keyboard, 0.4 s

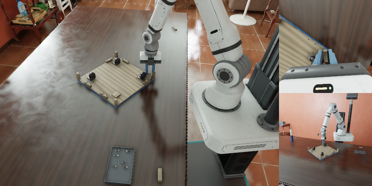R 59 744 967, 0 100 0, 100 0 0, 22. Base. Camera 776, 0 68 73, 100 0 0

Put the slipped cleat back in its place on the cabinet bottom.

> f8
